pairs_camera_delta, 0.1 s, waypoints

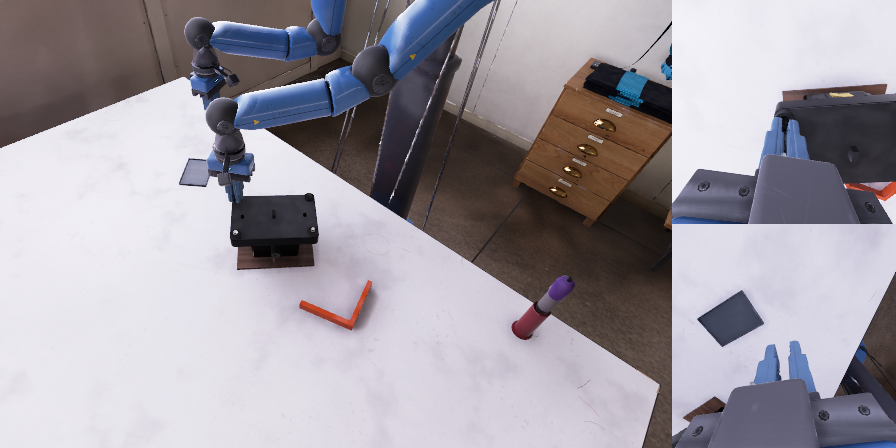R -350 -319 1155, -9 66 75, 34 -69 64, 15. L -245 -70 983, -9 66 75, 99 16 -3, 7. Base. Camera 835, 9 -66 -75

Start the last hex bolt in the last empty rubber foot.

R: position x=+0 y=+1 z=+0 rotation rx=-0.3 ry=+0.2 rz=-0.4 | L: position x=-4 y=-1 z=+3 rotation rx=-3.3 ry=+24.4 rz=+28.1 grip=-7 | base forward=+0 left=+0 turn_left=+0.0
